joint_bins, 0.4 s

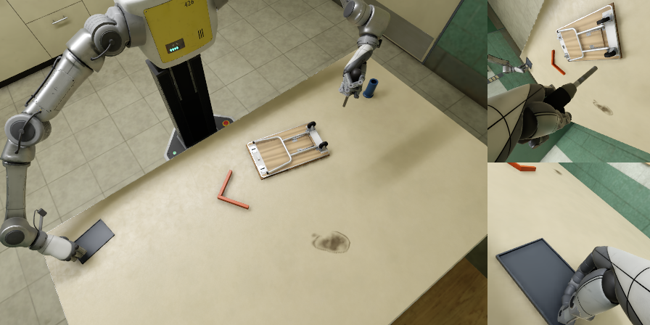R joints 13 72 -56 36 -20 58 75, 422 -720 766, -8 5 -100, 85 53 -4, 0, tips 19 45 123, 20 56 123, 7 48 74, -11 45 65. L joints 21 80 -14 113 110 -45 -134, 650 383 1104, 92 -25 -30, 37 80 48, 0, tips 25 -81 121, 25 -85 104, 6 -57 89, -13 -44 81. Torso joints 780. Base. Camera 1005 -299 1894, -42 23 -88, 56 83 -5

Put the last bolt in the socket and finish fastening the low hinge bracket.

125 134 130 137 128 125 131 0 128 128 128 128 128 128 128 128 128 128 128 128 129 126 124 131 122 133 135 0 128 128 128 128 128 128 128 128 128 128 128 128 128 128 128 128
